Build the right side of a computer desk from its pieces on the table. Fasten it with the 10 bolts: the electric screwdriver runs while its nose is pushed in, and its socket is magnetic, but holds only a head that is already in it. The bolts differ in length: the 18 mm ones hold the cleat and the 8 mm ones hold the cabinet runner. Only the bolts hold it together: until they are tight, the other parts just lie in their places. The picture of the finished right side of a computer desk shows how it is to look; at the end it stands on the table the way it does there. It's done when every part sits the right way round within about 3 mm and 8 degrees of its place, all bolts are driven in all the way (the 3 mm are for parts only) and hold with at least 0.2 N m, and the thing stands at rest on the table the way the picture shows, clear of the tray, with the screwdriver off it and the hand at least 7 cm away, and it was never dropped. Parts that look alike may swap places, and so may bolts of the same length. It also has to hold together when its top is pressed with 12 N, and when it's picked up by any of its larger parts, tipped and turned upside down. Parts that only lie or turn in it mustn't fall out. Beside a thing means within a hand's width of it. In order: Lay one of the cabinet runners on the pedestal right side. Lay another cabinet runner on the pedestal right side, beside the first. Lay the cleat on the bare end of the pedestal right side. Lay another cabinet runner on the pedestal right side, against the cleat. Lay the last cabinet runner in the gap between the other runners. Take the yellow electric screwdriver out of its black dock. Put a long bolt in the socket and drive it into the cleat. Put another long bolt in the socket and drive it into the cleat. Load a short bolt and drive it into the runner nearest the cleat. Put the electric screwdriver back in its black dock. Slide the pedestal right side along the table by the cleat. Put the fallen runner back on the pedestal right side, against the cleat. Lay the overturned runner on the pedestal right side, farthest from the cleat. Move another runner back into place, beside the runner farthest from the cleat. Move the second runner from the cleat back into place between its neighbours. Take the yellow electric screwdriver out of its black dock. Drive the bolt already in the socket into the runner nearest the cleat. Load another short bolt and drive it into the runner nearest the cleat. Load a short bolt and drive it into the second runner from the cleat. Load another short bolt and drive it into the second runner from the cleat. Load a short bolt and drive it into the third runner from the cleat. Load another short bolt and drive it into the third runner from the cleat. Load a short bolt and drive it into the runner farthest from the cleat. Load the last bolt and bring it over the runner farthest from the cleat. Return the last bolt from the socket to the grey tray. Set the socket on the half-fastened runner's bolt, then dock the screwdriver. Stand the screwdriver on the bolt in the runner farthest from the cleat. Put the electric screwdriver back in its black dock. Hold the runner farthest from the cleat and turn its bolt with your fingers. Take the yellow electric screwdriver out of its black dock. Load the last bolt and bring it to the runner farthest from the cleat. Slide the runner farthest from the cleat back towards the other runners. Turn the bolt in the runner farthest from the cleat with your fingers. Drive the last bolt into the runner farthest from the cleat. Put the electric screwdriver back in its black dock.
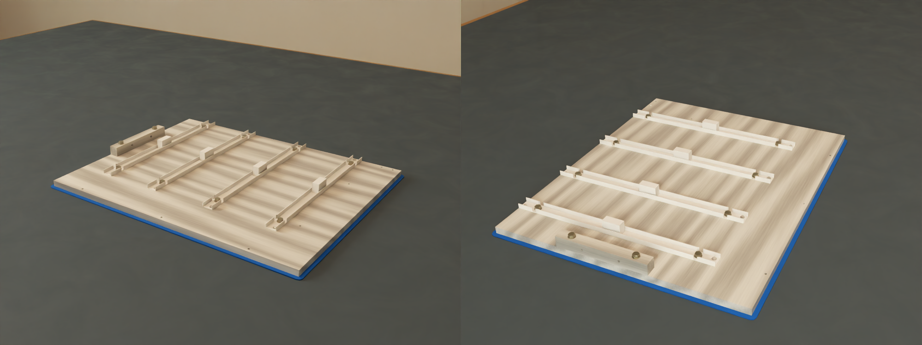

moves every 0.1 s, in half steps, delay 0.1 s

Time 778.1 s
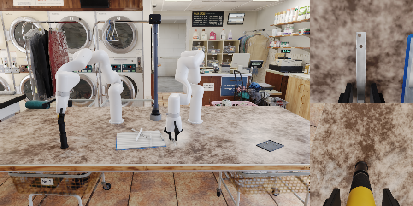C516 R356612551486599494465501594060e391521654 L530653573500600500401500489026e563521642

hold
L500500500500500500500
hold
hold
hold
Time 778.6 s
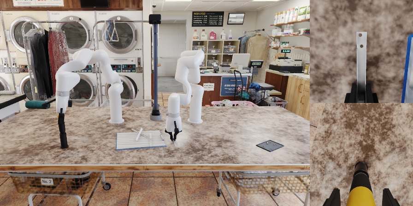C516 R356612551486599494465501594060e391521654 L530653574500600500401500489011e563521642

hold
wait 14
L500498500
L502480500
L498462500
L470454497
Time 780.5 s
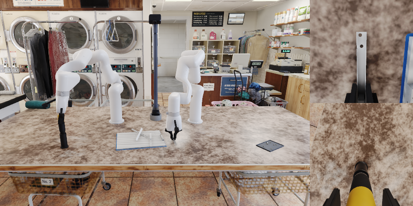C516 R356612551486599494465501594060e391521654 L530650573500600499401500488011e564520643

L437460496500498500500
L417472495
L414484497502496499500
L431494497
L441498496500498500500
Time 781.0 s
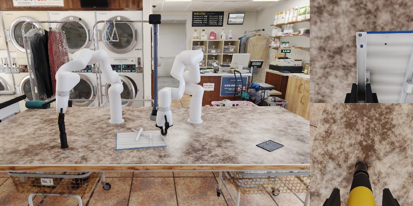C516 R356612551486599494465501594060e391521654 L513642572500600500401500486011e562521644

L459502498
R500500500 L466500497500498502500
L480500499
L494502500
hold
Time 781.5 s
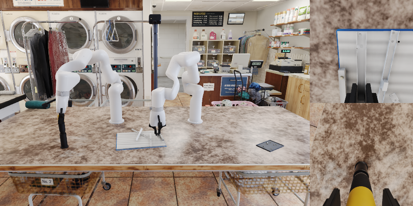C516 R356612551486599494465501594060e391521654 L503642572500600500401500485011e557523642

hold
hold
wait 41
L500502500
L500514500
L502530500
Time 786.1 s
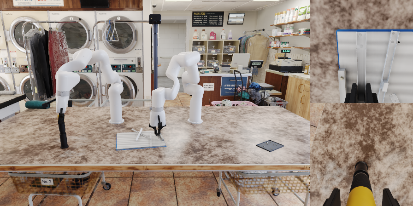C516 R356612551486599494465501594060e391521654 L504642572500600500401500485011e557523642

L502536500e477514492
L500532498
L500522498
L502514500
L500510500
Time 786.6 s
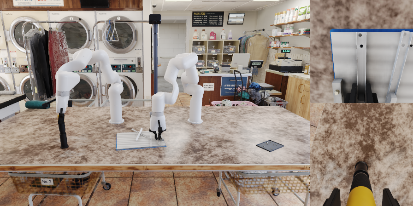C516 R356612551486599494465501594060e391521654 L504650572500600500401500485011e553526640

L500510500500500498500
hold
hold
hold
hold
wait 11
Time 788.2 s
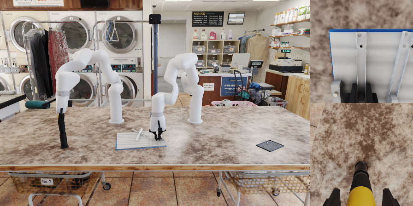C516 R356612551486599494465501594060e391521654 L504651572500600500401500485011e552526640

hold
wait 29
L500504500
L500502500500500500514
L500502500500500500511
hold
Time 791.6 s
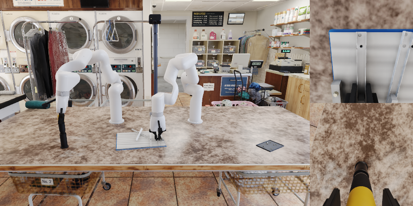C516 R356612551486599494465501594060e391521654 L504651572501600500401501485011e552526640

hold
hold
hold
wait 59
L500500502
L500484500
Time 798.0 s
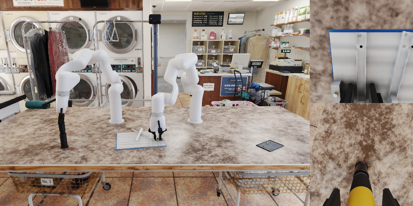C516 R356612551486599494465501594060e391521654 L504651572500600500401501485022e552526640

L498464500500500500496
L483450502499504504500
L466452512500510506500
L454466519502514509500
L452486519501514513500
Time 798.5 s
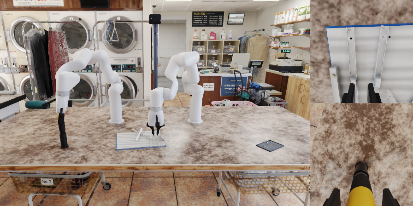C516 R356612551486599494465501594060e391521654 L499641573497600500401497490018e556524643

L447500524503516521500
L442502525503518530500
L436506525503518538500
L433508527501518546500
L447510522499514543500
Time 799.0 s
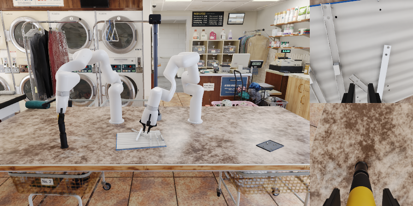C516 R356612551486599494465501594060e391521654 L483641580472596505404472506018e556524642

L464508514498508532500
L480504505499504518500
hold
L500500498
hold
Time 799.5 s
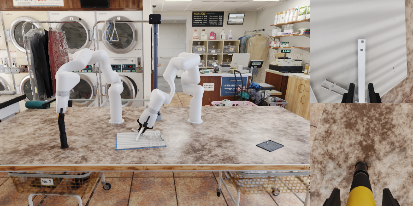C516 R356612551486599494465501594060e391521654 L476642583454589507412453511018e557525638

hold
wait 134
L498502500500500502500
L496508501500500506500
L493516502502500509500
L491518502502500509500
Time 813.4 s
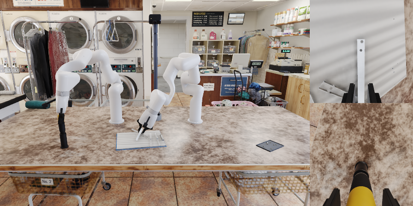C516 R356612551486599494465501594060e391521654 L476644583451587507414451511018e557525637

L489518503502500507500
L489516501501500504500
L491514502
L493512502
L494508499
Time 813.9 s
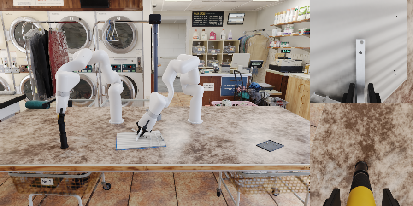C516 R356612551486599494465501594060e391521654 L473648583448585508416447511018e555528633

L496506501
L498502501
L498502501
L500504500
hold
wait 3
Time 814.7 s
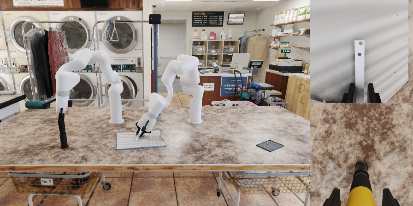C516 R356612551486599494465501594060e391521654 L472649583448585508416447511018e554528633

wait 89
L500502500500500500482
hold
hold
hold
hold
hold
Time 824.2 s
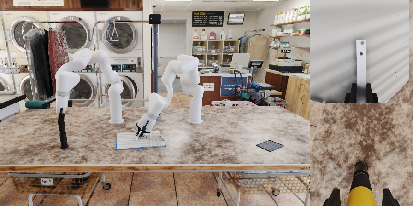C516 R356612551486599494465501594060e391521654 L472649583448585508416447511011e554529632

hold
hold
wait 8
L500496500
L500490500
L500478498
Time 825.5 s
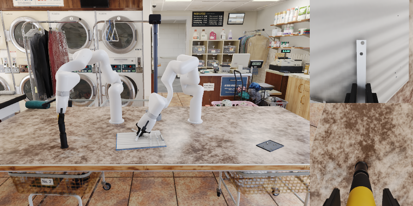C516 R356612551486599494465501594060e391521654 L472649583448585508416447510011e554528633

L500468500
L500464500
L500472502
L500482500
L500492500
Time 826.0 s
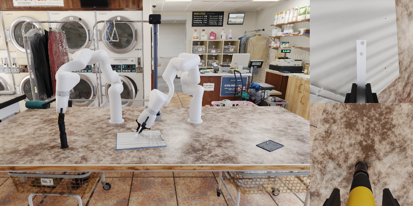C516 R356612551486599494465501594060e391521654 L472641583448585507416447511011e557525636

hold
hold
hold
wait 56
R500484500 L510490494496494507500
R500464500500500500494 L520478485492486516500
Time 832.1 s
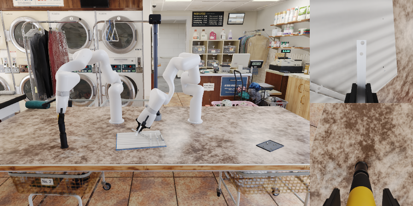C516 R356612551486599494465501594060e391521654 L472641583448585508416447511011e558525637

R505436497 L533468475490480524500
R512422503502504499466 L539464475489478526500
R541428502501514496500 L545462470490476531500
R575456505500524492500 L545460470489476534500
R597476506503530488500 L552460466490474541500
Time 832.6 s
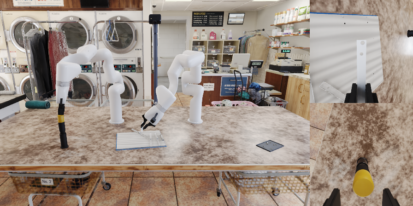C516 R360596551486599494469501595060e400518656 L481632577431571489428430502011e566520641

R599486508506534485500 L555454460490474547500
R595492509506532483500 L563454456491474553500
R593494509506530483500 L566450453490474557500
R574498508506524485500e498500501 L562456458490480555500
R558498506505520487500 L554464464491484551500
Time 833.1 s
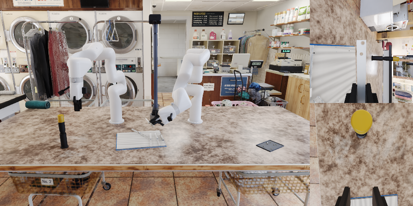C516 R387592553499600500500500600026e405516658 L498619565412529462470405496011e576518645

R561500505507518487500 L543478476494490540500
R569500505510522484500 L531484483497494528500
R583504506513526481500 L517492492498498516500
R595504507517532475500
R605508510521532472500 L500502500
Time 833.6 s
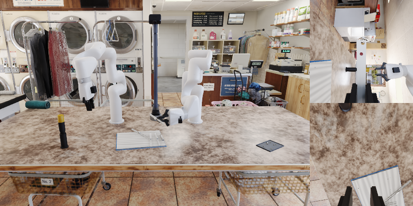C516 R404592554512599507518491598026e409516656 L507613560411504455496400499011e577519639

R601510509524532471500
R601516509526532469500e579508458
R605518508531532467500
R601520509534528465500
R597524508536528464500
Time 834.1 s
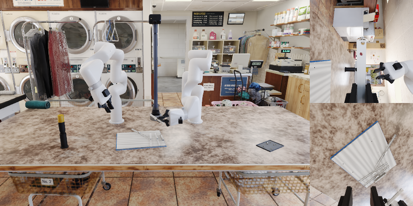C516 R433595557542588521540461583026e427517646 L507614560411503455497400499011e577519639

R599526508538526462500
R597526508540524463500
R595530509545522462500
R597534510548518458500
R593536509550516459500
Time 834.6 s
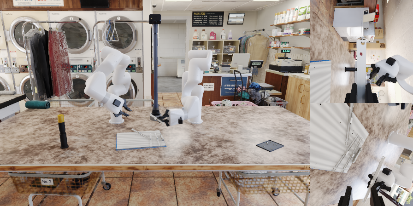C516 R460602559573558536537423552026e438525631 L507614560411503455497400499011e577519639

R591538508552514457500e526562428
R581536506547510460500
R565532504539506467500
R549522502529506474500
R532518502521504483500
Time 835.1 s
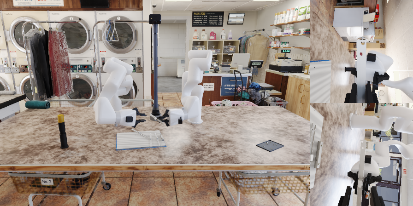C516 R485612561590509543506400507026e445542612 L507614560411503455497400499011e577519639

R516508500511502488500
hold
R500498498
hold
hold
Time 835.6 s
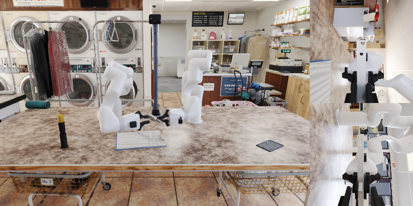C516 R488614561591500542500400500026e445545610 L507614560411503455497400499011e577519639

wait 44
R503500503
R518502509
R533502517
R540502520
R535500517e518492517
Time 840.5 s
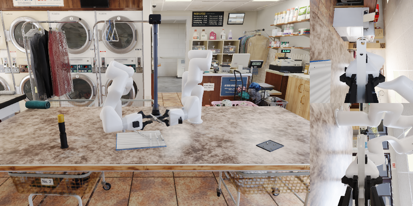C516 R493614564590499543499400500026e446544611 L507614560411503455497400499011e577519639

R528498513
R516498508
R506500501
hold
hold
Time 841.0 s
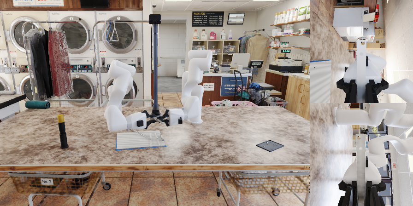C516 R498614566591500542500400500026e449542614 L507614560411503455497400499011e577519639

R500500500500500500474
hold
hold
hold
hold
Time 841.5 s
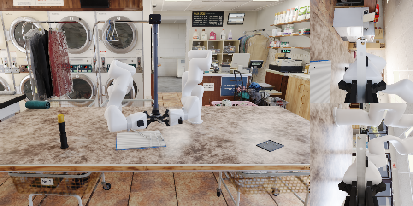C516 R498614566591500542500400500011e449542614 L507614560411503455497400499011e577519639

hold
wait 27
L500500500500500500515
hold
hold
hold
